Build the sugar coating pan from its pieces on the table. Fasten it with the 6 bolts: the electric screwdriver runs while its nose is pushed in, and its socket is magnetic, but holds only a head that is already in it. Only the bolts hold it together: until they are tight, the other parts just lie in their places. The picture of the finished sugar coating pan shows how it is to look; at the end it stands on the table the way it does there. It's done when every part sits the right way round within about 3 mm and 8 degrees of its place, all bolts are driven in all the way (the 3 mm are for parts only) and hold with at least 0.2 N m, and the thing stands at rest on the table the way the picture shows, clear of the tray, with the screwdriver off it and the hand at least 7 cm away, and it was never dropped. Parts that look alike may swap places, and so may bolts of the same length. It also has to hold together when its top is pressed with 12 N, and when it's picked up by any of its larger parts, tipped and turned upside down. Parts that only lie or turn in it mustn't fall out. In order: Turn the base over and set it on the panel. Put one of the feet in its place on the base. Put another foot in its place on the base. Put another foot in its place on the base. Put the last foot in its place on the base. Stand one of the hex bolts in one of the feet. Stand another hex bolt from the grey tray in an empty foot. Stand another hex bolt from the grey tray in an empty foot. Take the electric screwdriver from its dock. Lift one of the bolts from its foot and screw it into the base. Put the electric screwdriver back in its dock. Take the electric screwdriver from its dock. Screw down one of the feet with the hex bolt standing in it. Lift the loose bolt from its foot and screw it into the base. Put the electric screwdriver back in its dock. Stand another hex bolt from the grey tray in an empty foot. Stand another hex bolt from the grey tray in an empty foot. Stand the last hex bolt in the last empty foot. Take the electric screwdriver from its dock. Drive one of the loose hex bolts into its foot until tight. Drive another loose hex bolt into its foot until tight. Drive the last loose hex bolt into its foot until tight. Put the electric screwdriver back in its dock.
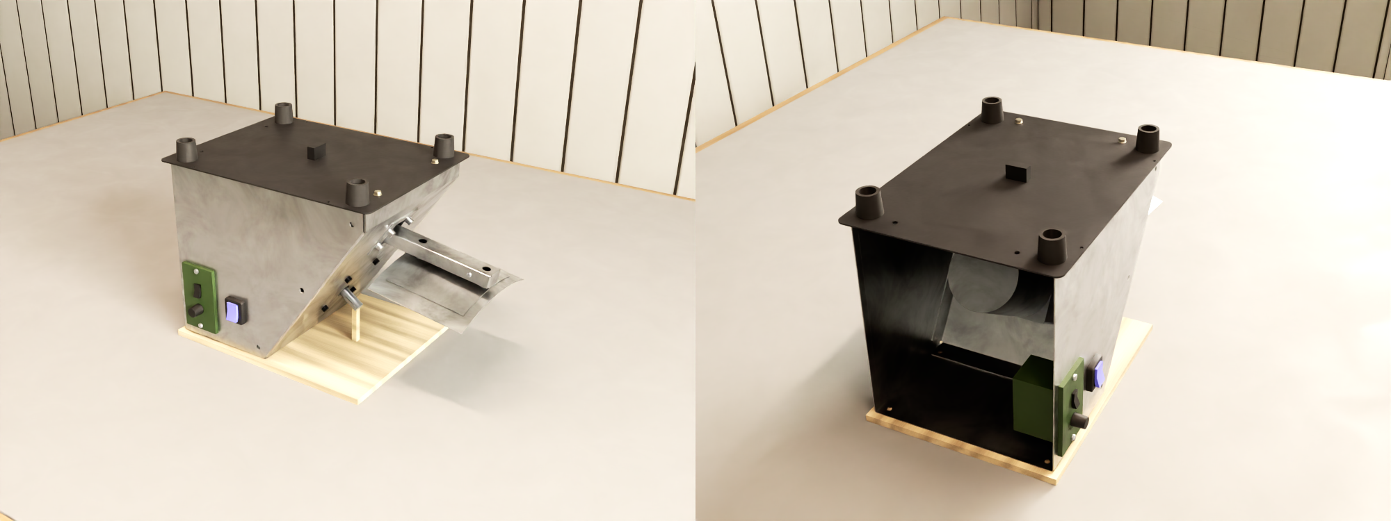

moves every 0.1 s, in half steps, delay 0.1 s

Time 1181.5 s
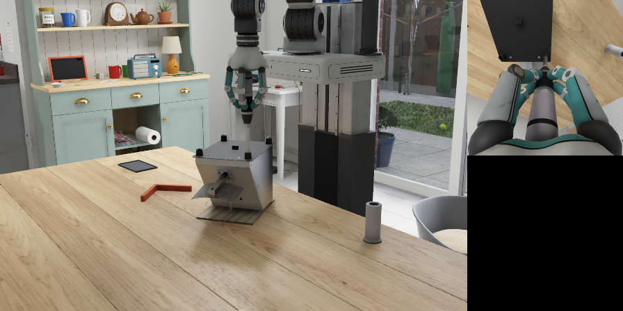C515 R508559617498600500527501404025t500479646i519493647m512516646r488516646l480493647e541434692

Rt498520488l531506480
R500498500t498520488
R503498499t498520488
R504498501t498520488
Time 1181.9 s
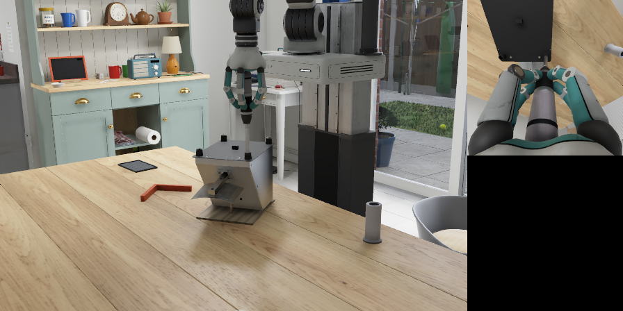C515 R508559617498600500527500404025t500479646i519493647m512515646r488516646l480493647e540434691

R505496503t498520488
R505496506t498520488
Rt498520488
R500498507t498520488
